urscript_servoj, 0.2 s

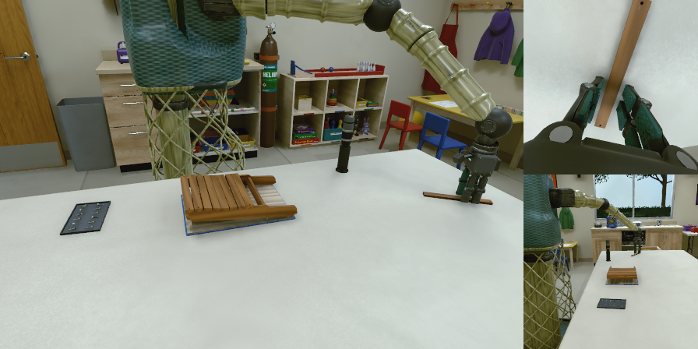R joints 88 22 -42 55 59 -52 144, 728 -785 24, 1 0 -100, 51 86 0, 34. Torso joints 789. Base. Camera -166 -1422 517, 27 85 -45, 96 -30 2
servoj([1.5442, 0.3866, -0.7288, 0.9523, 1.0337, -0.9029, 2.5136])
rq_move(177)
set_torso([0.789])
set_base([0.000, 0.000, 0.0000])

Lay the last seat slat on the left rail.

servoj([1.5391, 0.3882, -0.7273, 0.9480, 1.0352, -0.9030, 2.5227])
rq_move(178)
